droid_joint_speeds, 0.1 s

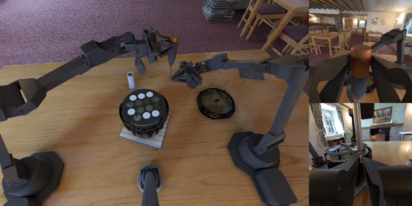R joints 19 22 105 87 89 55, 373 -144 195, -35 94 -5, 94 35 -3, 7. L joints 54 26 60 73 30 107, 366 -124 380, 12 -99 -8, -99 -12 0, 31. Head -6 54. Camera -87 -8 659, 59 -6 -81, -10 -99 0

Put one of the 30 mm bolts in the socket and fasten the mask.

[-0.19, 0.00, -0.04, -0.09, 0.16, 0.02, 0.89, 0.00, 0.00, 0.00, 0.00, 0.00, 0.00, 0.61, 0.00, 0.00]
